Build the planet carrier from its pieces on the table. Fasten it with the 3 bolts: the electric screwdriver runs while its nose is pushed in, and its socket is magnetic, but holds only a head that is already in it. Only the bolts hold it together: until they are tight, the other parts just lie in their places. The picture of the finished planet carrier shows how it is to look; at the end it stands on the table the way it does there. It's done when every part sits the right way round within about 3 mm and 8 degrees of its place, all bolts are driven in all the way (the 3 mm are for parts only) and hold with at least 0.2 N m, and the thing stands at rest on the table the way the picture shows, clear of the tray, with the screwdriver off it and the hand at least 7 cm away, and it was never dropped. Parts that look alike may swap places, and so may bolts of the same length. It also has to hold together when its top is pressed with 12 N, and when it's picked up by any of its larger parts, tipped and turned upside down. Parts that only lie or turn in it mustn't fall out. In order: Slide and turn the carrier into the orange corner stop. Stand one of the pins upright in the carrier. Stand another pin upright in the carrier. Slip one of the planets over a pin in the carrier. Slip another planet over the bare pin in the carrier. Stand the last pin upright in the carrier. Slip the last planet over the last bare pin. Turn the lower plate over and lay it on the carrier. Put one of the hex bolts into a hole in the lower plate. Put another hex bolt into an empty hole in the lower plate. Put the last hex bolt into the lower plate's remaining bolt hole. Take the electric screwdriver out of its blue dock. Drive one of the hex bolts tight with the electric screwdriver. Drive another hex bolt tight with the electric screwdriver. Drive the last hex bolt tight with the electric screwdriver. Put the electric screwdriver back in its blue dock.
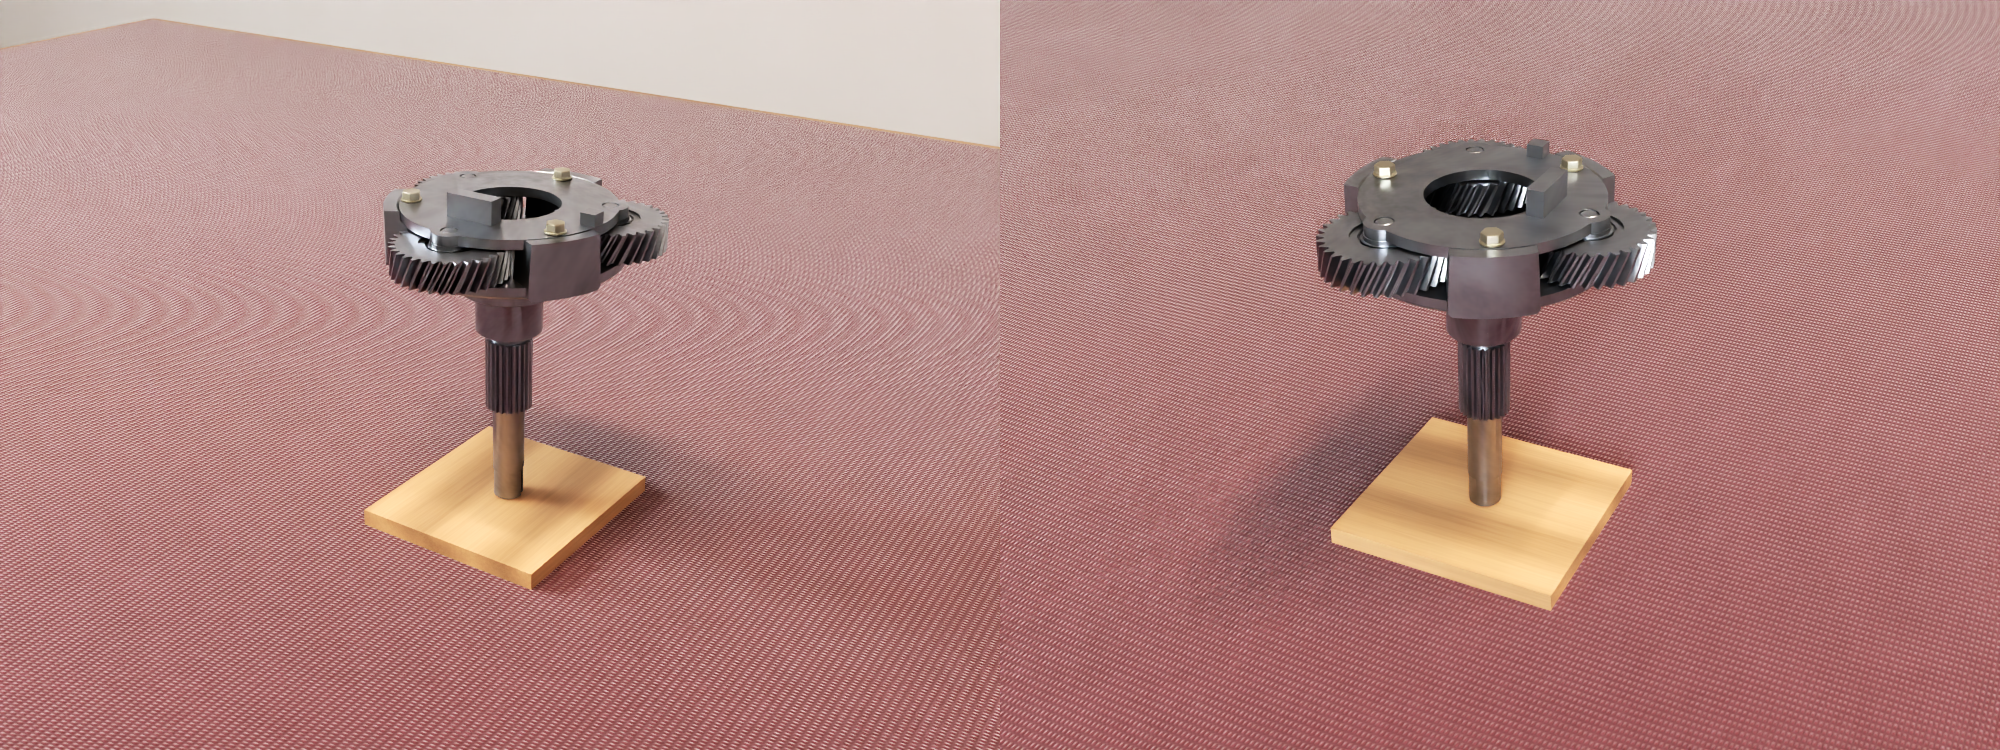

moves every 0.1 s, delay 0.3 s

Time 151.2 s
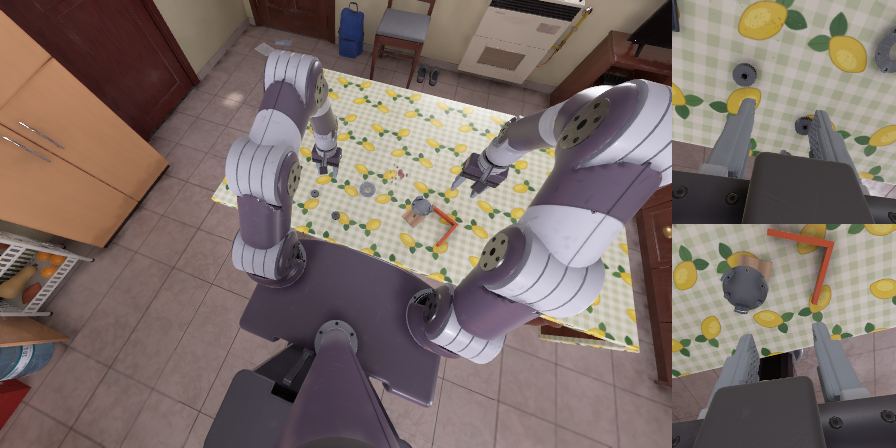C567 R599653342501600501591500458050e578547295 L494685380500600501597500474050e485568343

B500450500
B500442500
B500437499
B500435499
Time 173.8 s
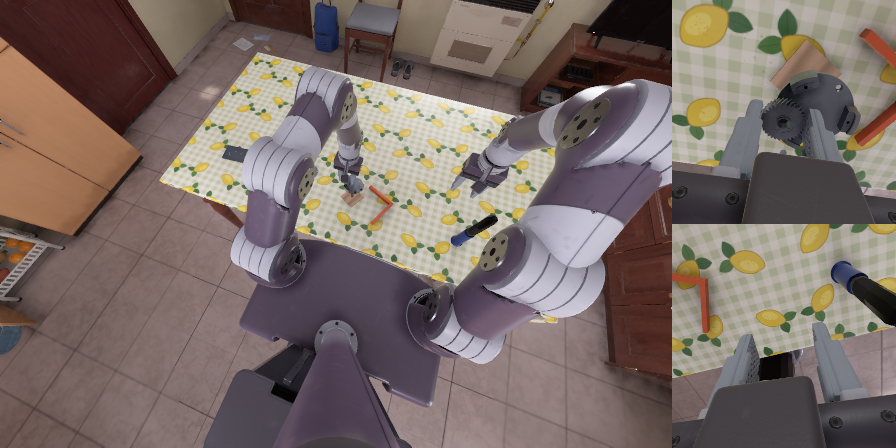C567 R599653342501600501591500458050e577547295 L512692377500600501594500467038e496575343

L499502499
L499501499
hold
hold
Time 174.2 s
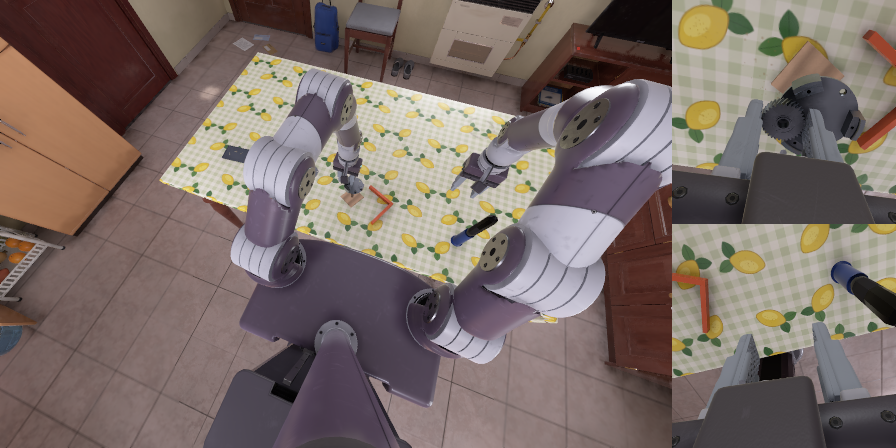C567 R599653342501600501591500458050e577547295 L512694377500600501594500467038e496576344

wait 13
L500499499
L500500498
hold
L500501499
L500501500
hold
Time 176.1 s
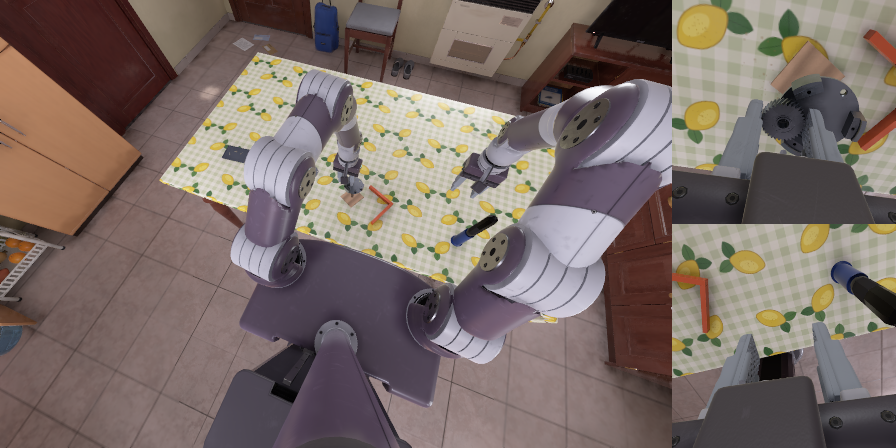C567 R599653342501600501591500458050e577547295 L512694377500600501594500467038e496576344

L500501499
hold
L499499499
hold
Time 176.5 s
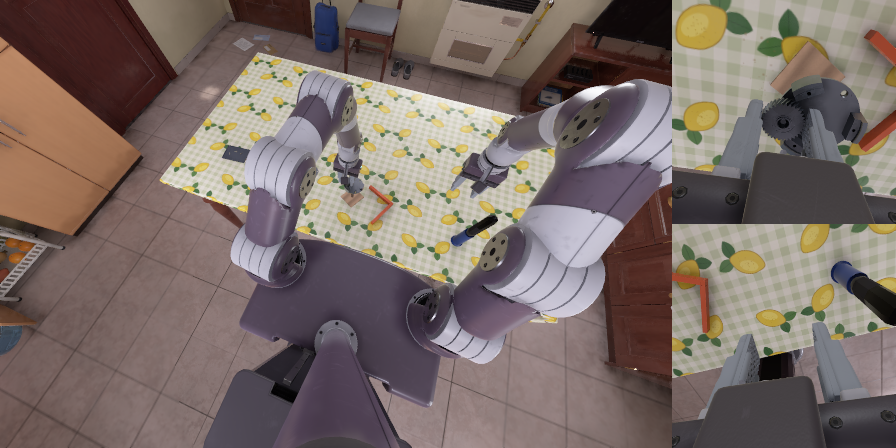C567 R599653342501600501591500458050e577547295 L512695377500600501594500467038e497577344

hold
hold
hold
hold
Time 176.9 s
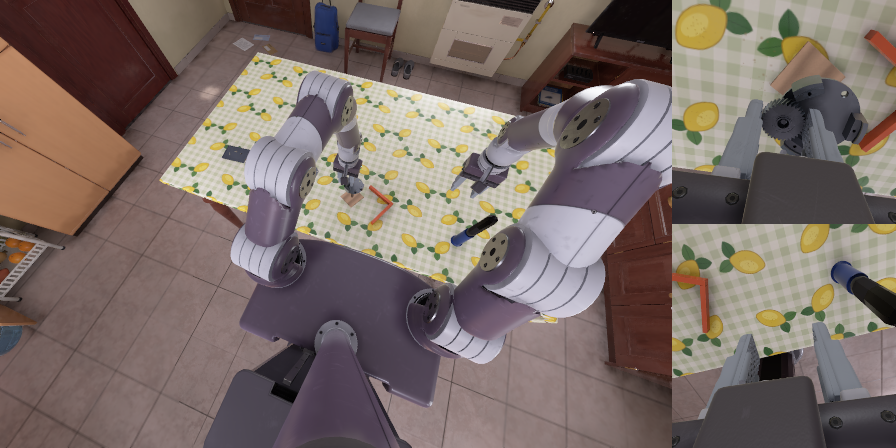C567 R599653342501600501591500458050e577547295 L512695377500600501594500467038e497577344

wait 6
L500501499
L500503499
L499503499
L499503499
hold
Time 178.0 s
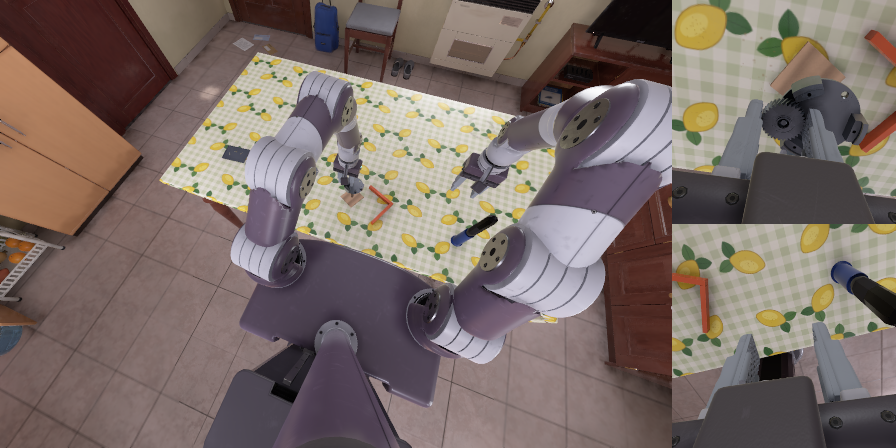C567 R599653342501600501591500458050e577547295 L512696377500600501594500467038e497578344

L500500500500500499515
L500500500500500500505
hold
L499499499
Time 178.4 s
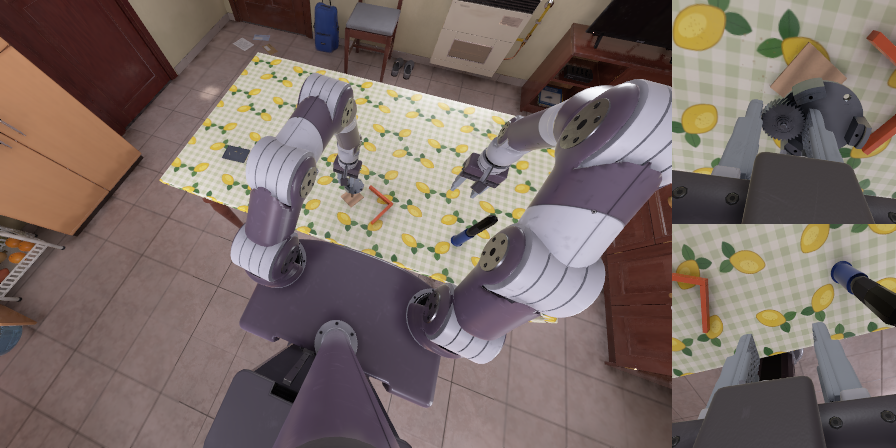C567 R599653342501600501591500458050e577547295 L512697377501600501594500466044e497578345

hold
hold
hold
hold
